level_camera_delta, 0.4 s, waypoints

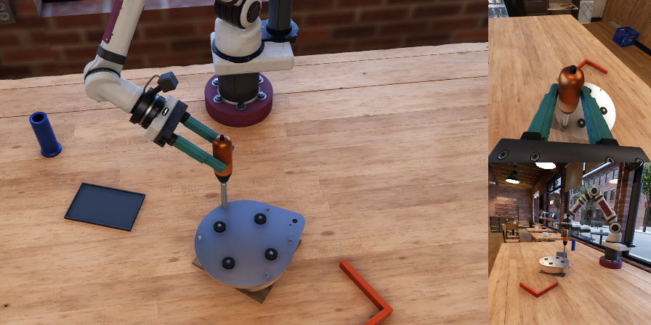R -38 732 625, 83 49 -27, -31 -1 -95, 35. Camera 954, 0 77 64, 100 0 0

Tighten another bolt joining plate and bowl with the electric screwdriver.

R500504500500500500490
